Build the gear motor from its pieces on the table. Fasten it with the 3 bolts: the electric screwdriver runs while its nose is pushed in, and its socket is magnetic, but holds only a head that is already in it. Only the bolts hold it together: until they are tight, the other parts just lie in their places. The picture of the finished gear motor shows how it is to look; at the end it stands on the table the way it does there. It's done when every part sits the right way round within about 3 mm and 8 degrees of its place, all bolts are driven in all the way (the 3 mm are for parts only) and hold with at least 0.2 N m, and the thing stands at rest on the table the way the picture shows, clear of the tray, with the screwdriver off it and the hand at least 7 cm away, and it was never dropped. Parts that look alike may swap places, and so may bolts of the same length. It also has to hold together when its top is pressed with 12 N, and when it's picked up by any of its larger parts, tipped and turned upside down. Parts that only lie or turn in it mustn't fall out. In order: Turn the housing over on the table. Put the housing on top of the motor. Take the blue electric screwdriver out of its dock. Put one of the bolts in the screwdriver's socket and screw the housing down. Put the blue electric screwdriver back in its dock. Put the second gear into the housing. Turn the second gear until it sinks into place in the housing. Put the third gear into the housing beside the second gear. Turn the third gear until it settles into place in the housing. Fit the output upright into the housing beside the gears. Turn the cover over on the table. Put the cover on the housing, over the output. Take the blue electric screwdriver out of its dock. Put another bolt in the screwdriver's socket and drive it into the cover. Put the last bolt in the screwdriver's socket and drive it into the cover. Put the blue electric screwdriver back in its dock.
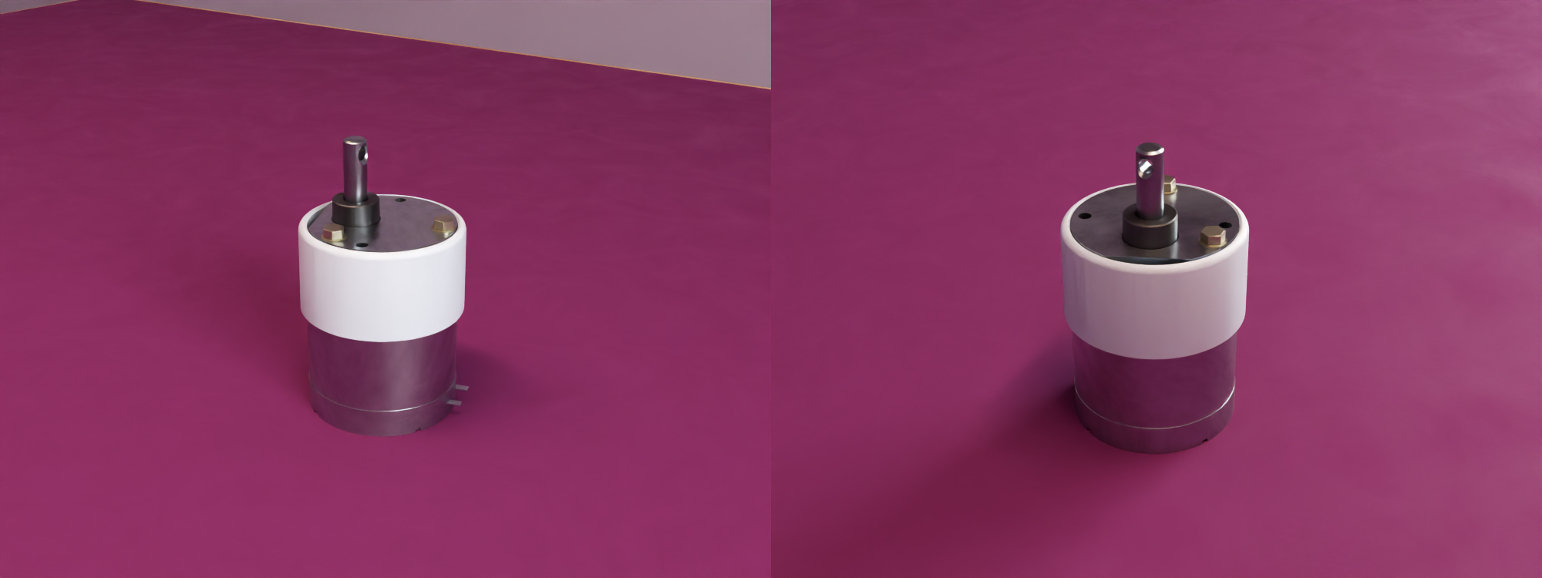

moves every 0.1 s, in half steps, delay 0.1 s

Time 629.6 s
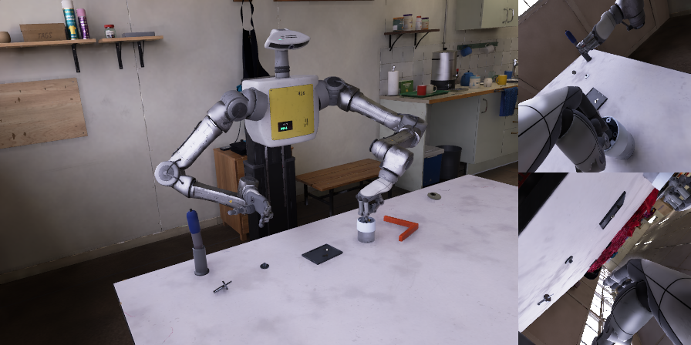C517 R481635560453503412588511454104t509490633i525609636m506612635r489613632e402616641 L585647573499600499595501530000t523452587i518446635m507453580r489457571e650589655

Li500501500
hold
hold
hold
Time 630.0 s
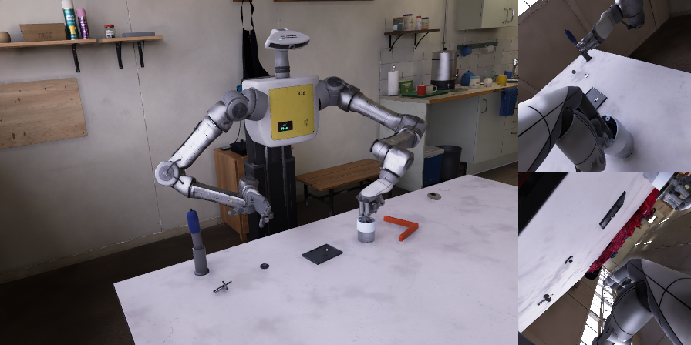C517 R481635560453503412588511454104t509490633i525609636m506612635r489613632e402616641 L586647573499600499595501530000t523452587i519449634m507453580r489457571e650589655

L500496503
L501492502
L501486502
L500478500
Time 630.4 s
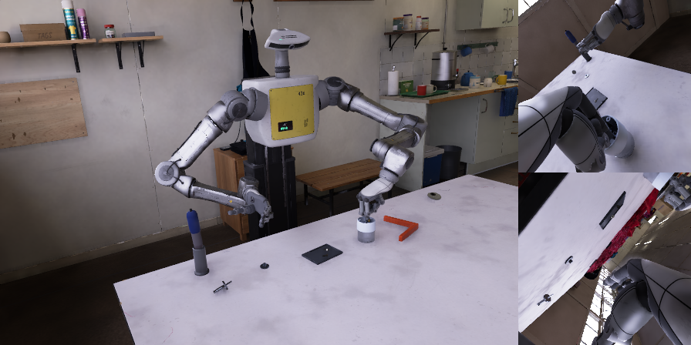C517 R481635560453503412588511454104t509490633i525609636m506612635r489613632e402616641 L586646573499600499595501530000t523452587i519448634m507453580r489457571e650589655

L500474497
L504474489
L507476484
L506480482
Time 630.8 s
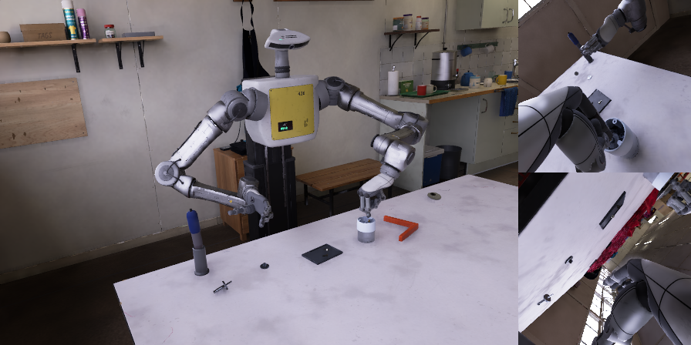C517 R481635560453503412588511454104t509490633i525609636m506612635r489613632e402616641 L586642572499600499595501530000t523452587i519448634m507453580r489457571e650586654

L504486489
hold
L501496502
hold
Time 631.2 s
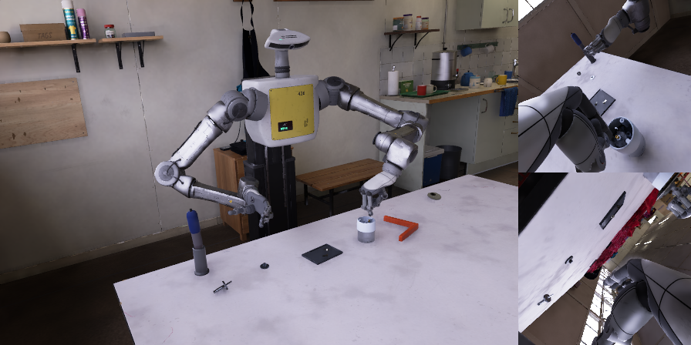C517 R481635560453503412588511454104t509490633i525609636m506612635r489613632e402616641 L587639569499600499595501530000t523452587i519448634m507453580r489457571e650585652

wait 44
L497498500
L492498493502500499500
L481496482503500497500
L468496467505500496500
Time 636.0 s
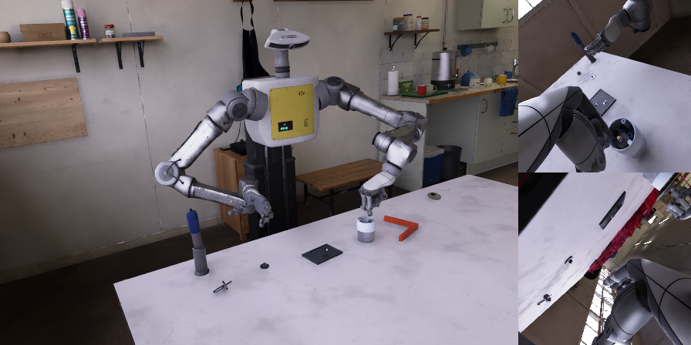C517 R481635560453503412588511454104t509490633i525609636m506612635r489613632e402616641 L586640568500600500595500530000t523452587i519448634m507453580r489457571e649584651

L458498454508500494500
L451504449509498492500
L453512451508498494500
L460520460508500494500
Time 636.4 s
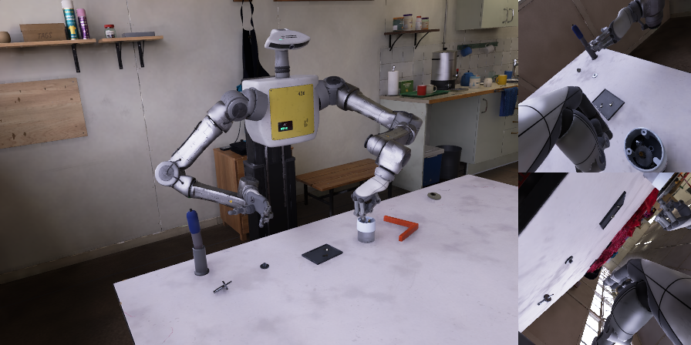C517 R481635560453503412588511454104t509490633i525609636m506612635r489613632e402616641 L577640558503600506595495531000t523452587i519448634m507453580r489457571e639583640

L474522474506500495500
L486520488502500496500
L495514497500500497500
hold
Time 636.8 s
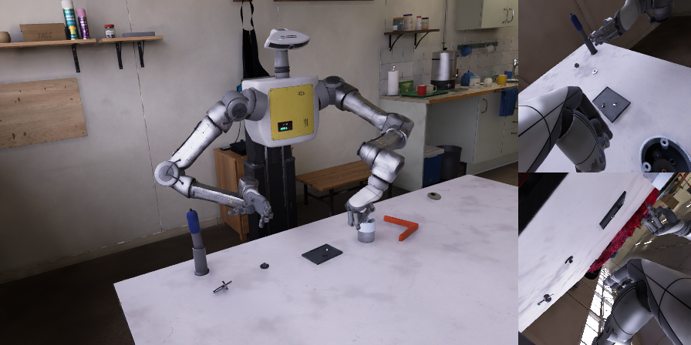C517 R481635560453503412588511454104t509490633i525609636m506612635r489613632e402616641 L572645553506599511595491530000t523452587i519448634m507453580r489457571e628583632

hold
hold
hold
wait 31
L502492506498500501500
